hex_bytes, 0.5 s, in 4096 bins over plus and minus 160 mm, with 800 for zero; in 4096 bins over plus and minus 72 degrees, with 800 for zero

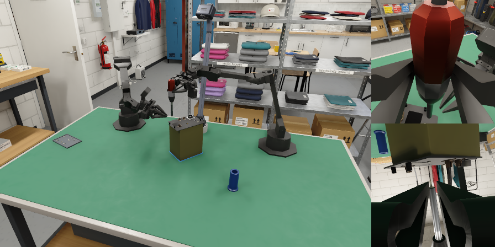R -104 525 1128, 94 27 -18, 21 -7 98, 8. L -67 392 1119, -70 31 -64, -68 0 74, 33. Camera 1507, 0 45 89, 100 0 0

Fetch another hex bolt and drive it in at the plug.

7EA80A7587FE8027FAE0F8177FE7FD8017FD7FDA80
